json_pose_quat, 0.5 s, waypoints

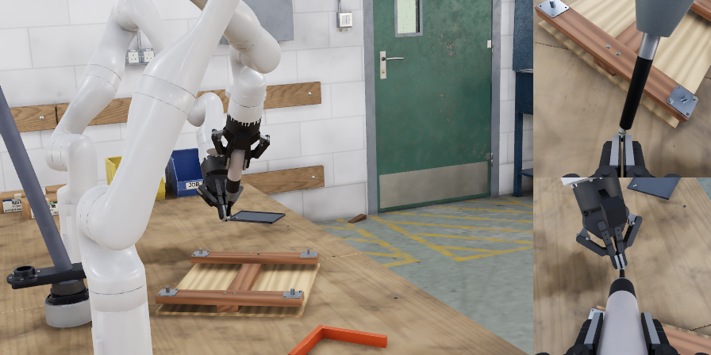R 411 131 263, 0 58 -82, 95 -25 -18, 32. L 411 270 107, -5 -64 -77, -98 -12 16, 2. Camera -75 -1509 584, 31 93 -21, 94 -33 -5
{"right": {"position": [0.411, 0.131, 0.263], "rotation": [0.244, -0.771, -0.560, -0.179], "gripper": 0.032}, "left": {"position": [0.411, 0.270, 0.107], "rotation": [0.277, 0.723, -0.601, 0.197], "gripper": 0.002}}

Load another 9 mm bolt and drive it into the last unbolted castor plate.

{"right": {"position": [0.412, 0.131, 0.265], "rotation": [0.246, -0.770, -0.560, -0.180], "gripper": 0.000}, "left": {"position": [0.411, 0.268, 0.111], "gripper": 0.000}}
